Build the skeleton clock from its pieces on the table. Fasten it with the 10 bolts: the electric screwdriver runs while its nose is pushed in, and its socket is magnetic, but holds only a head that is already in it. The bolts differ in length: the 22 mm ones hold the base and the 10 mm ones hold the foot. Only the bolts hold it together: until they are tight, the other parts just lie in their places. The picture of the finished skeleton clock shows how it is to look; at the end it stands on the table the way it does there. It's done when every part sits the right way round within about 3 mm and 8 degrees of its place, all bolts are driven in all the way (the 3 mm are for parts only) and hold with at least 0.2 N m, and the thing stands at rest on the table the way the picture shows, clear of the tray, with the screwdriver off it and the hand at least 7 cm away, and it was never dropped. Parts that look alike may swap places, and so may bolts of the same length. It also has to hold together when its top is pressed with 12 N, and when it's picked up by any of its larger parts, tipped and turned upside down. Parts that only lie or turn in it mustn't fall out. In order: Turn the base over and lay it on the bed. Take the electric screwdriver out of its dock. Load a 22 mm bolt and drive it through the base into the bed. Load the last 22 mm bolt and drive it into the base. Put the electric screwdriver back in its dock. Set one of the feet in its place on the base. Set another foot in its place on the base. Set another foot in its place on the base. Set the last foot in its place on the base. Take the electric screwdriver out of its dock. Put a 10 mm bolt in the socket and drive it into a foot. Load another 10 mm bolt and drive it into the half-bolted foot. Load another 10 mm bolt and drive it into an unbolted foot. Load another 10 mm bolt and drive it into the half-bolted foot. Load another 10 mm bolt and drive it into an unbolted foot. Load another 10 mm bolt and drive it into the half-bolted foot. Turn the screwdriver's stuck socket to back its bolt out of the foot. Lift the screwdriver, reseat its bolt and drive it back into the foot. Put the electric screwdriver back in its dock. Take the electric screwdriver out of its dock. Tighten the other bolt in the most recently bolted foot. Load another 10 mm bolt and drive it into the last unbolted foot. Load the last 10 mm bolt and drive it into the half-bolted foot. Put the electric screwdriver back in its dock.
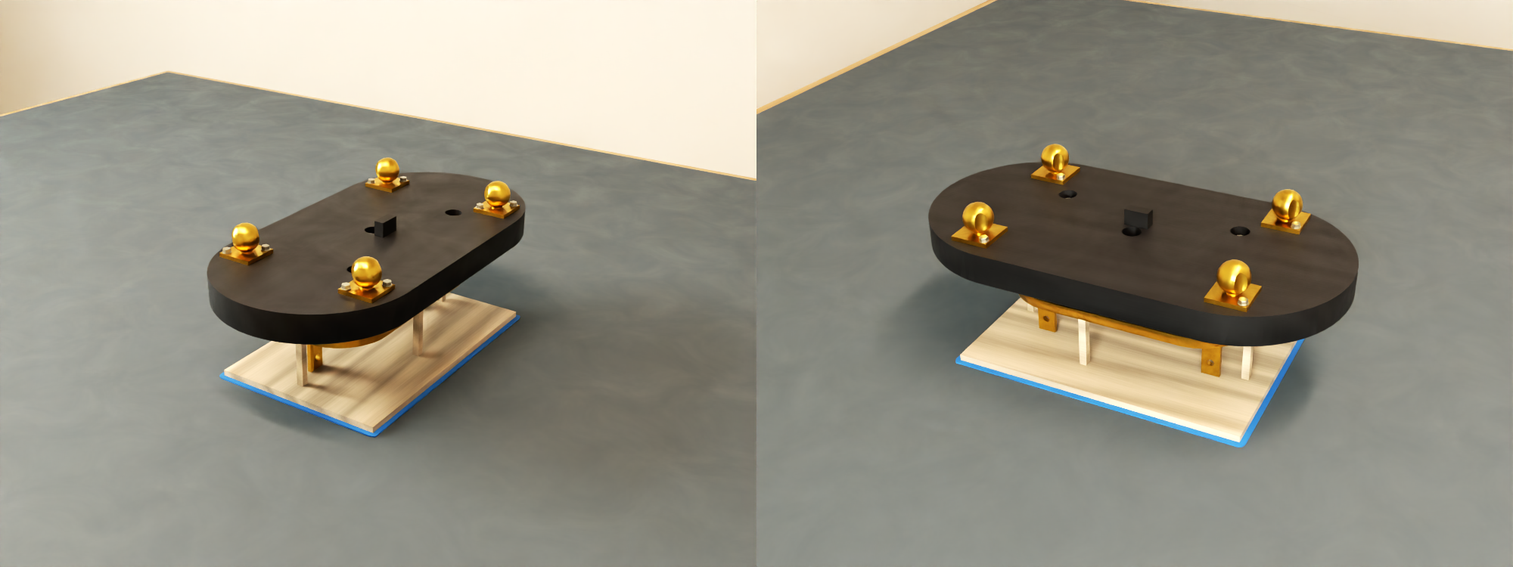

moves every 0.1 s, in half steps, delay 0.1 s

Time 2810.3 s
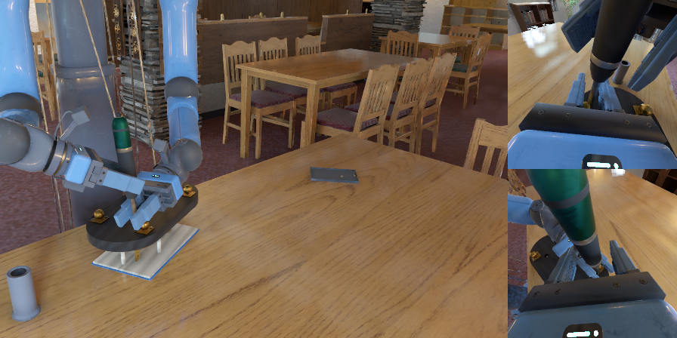C523 R447589455581545537545493411062e371571507 L443606445461526411410509542023e453573574

L492502503502530498500
R500500498502500498500 L492502503502532498500
L493500505504532497500
L493500507504532497500
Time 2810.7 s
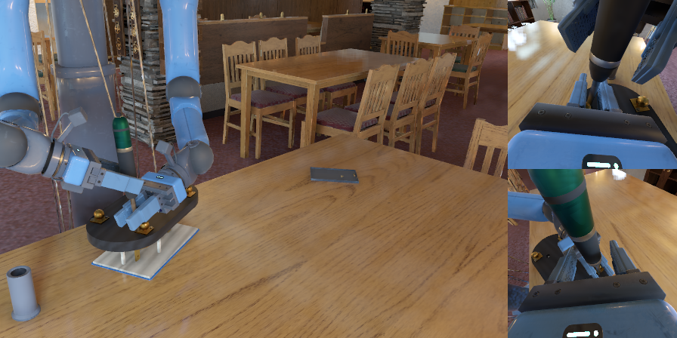C523 R447589454582543539545494411062e371571506 L442606446446528421419509558023e456572568

L493500507502532498500
L495500507502532498500
L495502507504532497500
L495502507504532497500
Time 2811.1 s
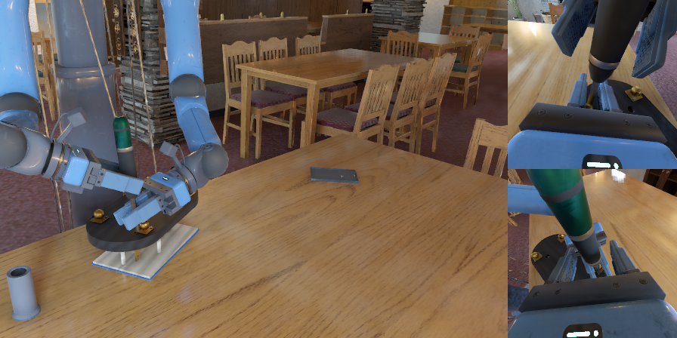C523 R447588454582543539545494411062e371571506 L440606447429530436436510576023e460568558

L495502509504532497500
L494500511504532497500
L495498509502524498500
L498498502502512498500
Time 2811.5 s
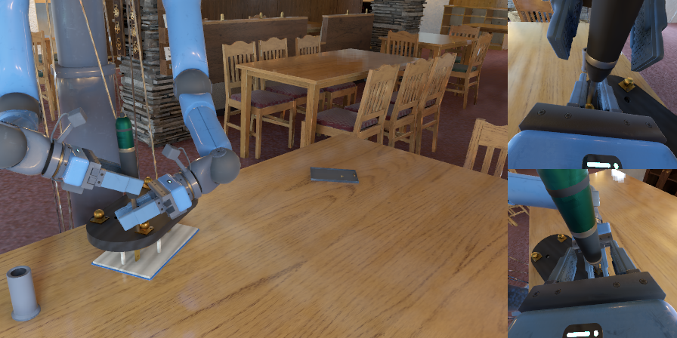C523 R447589454582543539545494411062e371571506 L439607449416532456456509589023e464563547

hold
L500500502500500500500
hold
L500500500
